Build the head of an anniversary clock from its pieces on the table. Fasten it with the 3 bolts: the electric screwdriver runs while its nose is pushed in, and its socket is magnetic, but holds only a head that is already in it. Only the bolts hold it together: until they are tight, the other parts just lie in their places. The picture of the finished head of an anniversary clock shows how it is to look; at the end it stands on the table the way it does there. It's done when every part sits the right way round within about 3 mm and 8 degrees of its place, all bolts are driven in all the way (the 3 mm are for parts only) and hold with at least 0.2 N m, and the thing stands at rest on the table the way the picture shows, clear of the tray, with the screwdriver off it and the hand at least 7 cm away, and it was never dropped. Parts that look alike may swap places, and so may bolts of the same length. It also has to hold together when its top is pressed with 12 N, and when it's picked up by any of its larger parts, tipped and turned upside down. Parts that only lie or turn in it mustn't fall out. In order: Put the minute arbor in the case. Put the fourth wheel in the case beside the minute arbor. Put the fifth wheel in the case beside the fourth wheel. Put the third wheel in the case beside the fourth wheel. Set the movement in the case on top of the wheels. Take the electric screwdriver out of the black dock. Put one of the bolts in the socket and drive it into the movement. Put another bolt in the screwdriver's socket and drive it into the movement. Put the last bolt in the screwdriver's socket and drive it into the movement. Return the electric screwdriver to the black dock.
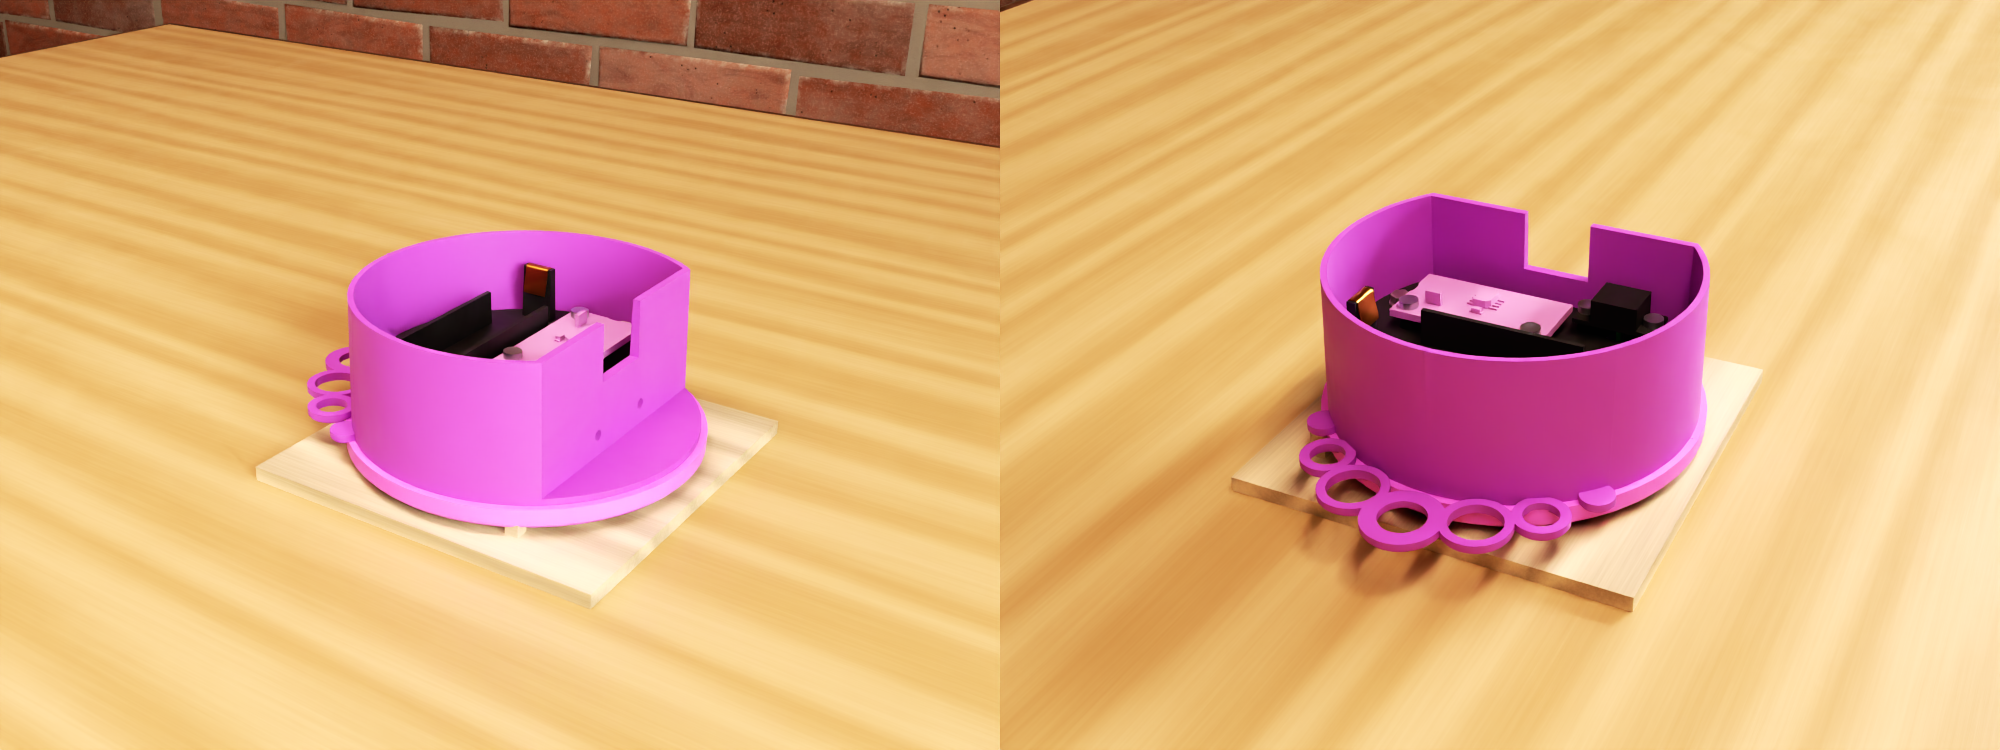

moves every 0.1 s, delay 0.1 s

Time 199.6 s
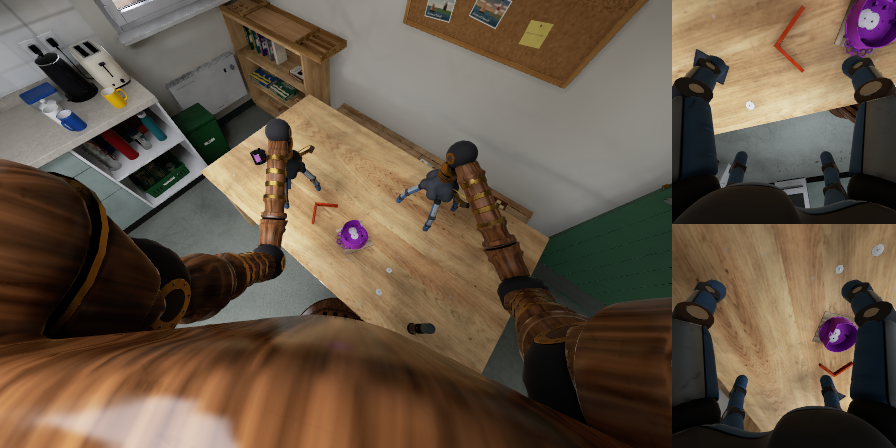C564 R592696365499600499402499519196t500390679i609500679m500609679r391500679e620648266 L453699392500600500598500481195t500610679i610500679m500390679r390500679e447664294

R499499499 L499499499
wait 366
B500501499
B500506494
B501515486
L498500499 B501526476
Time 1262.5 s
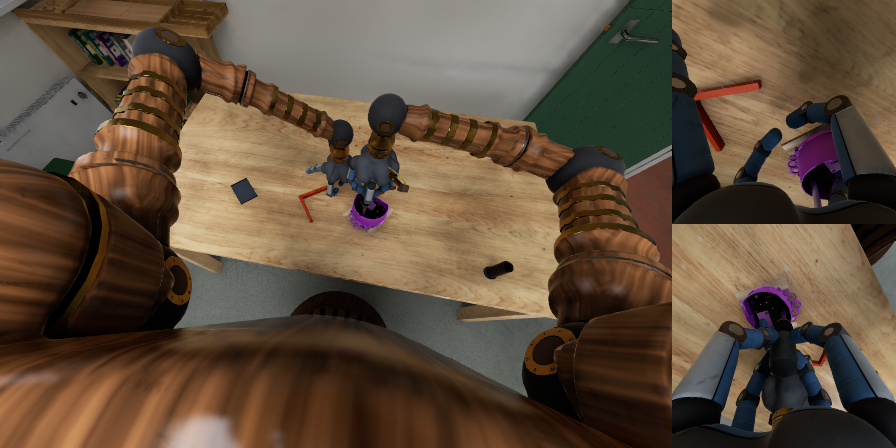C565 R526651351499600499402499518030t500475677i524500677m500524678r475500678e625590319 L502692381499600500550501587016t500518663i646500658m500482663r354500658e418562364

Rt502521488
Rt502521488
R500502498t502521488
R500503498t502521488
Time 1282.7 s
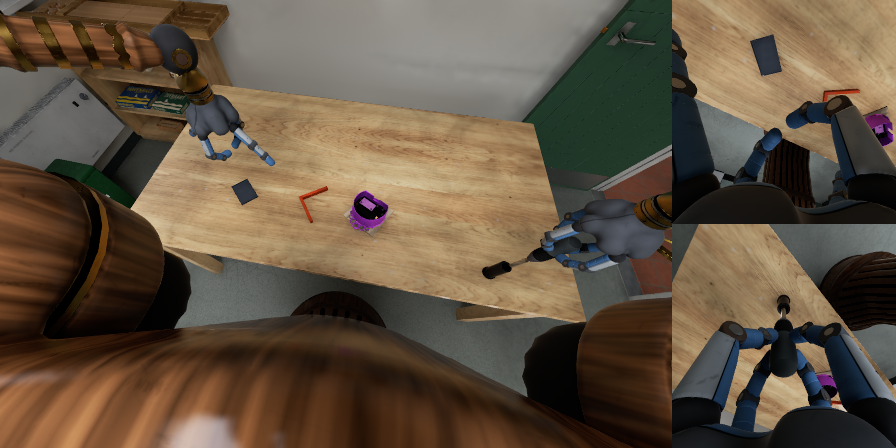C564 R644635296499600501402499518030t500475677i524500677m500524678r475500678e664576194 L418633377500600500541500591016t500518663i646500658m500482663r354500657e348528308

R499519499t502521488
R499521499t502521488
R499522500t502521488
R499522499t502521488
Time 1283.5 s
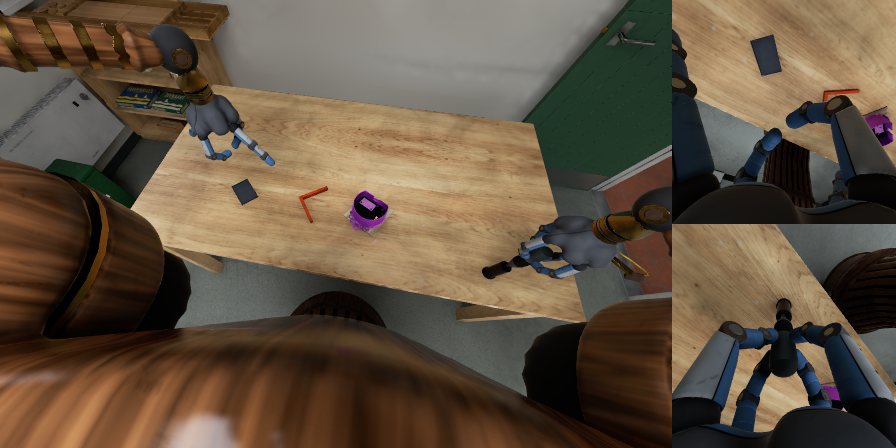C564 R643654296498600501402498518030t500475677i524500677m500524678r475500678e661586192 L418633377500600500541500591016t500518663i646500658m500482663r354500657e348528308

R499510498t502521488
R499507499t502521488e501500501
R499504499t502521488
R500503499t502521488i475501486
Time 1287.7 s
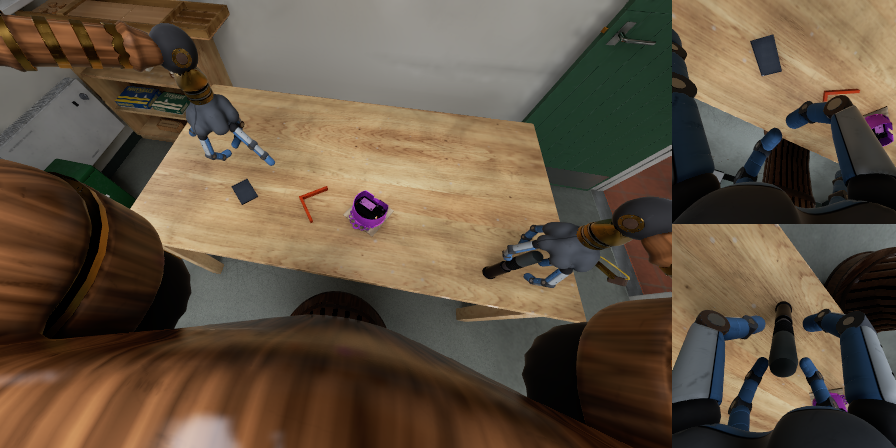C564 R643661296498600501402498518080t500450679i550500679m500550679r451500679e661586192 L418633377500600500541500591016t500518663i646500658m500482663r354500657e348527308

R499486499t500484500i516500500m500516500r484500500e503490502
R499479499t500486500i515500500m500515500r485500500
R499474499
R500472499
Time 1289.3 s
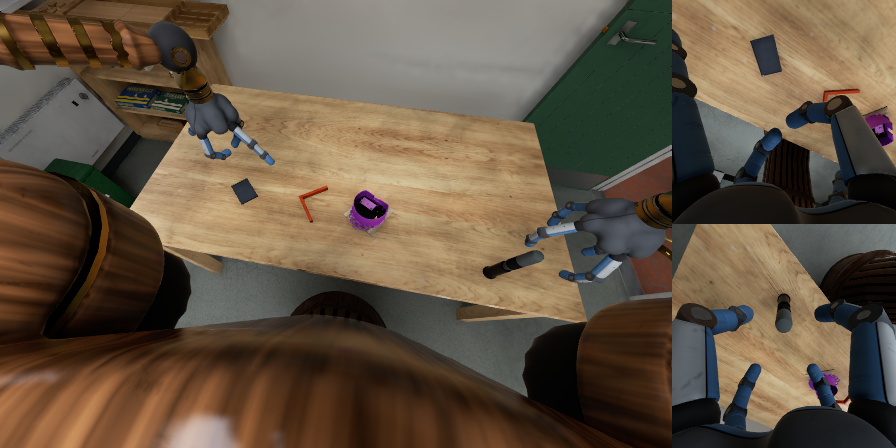C564 R643633296498600501402498518120t500431679i569500679m500570679r431500679e665570193 L418632377500600500541500591016t500518663i646500658m500482663r354500657e348527308

hold
hold
hold
hold
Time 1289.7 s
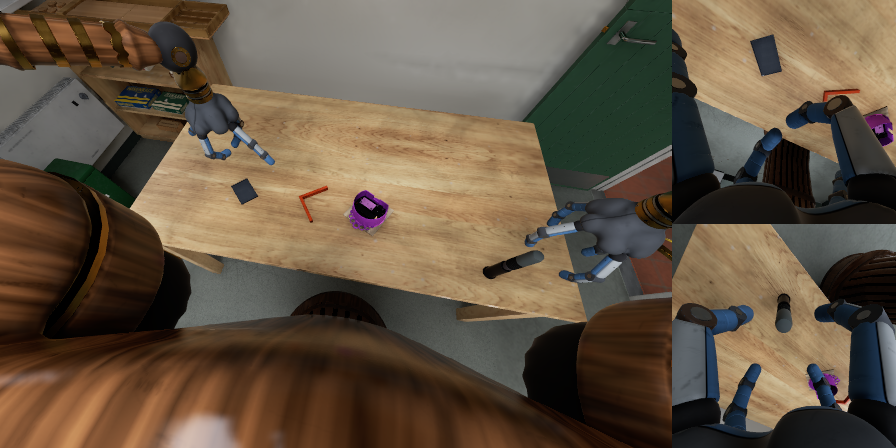C564 R643633296498600501402498518120t500431679i569500679m500570679r431500679e665570193 L418632377500600500541500591016t500518663i646500658m500482663r354500657e348527308

hold
hold
hold
hold
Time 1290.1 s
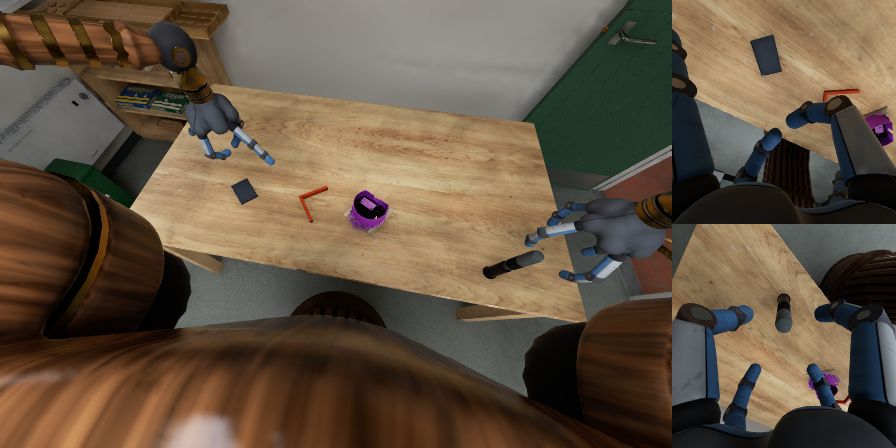C564 R643633296498600501402498518120t500431679i569500679m500570679r431500679e665570193 L418632377500600500541500591016t500518663i646500658m500482663r354500657e348527308

done
